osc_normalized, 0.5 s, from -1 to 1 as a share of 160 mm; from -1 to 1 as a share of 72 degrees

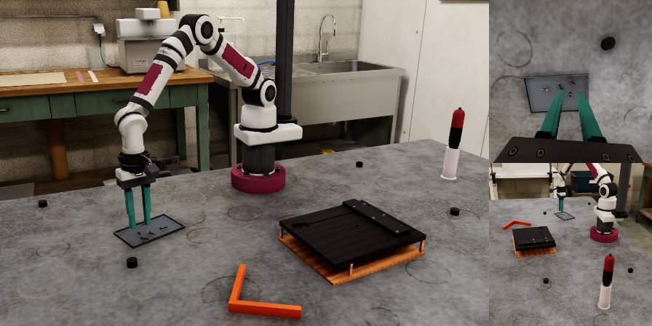R 201 -401 43, 1 0 -100, 21 -98 0, 26. Camera 1182 -538 537, -87 36 -34, 38 92 0

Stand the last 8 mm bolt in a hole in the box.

[-0.023, -0.011, -0.074, 0.000, 0.000, -0.007, 0.77]
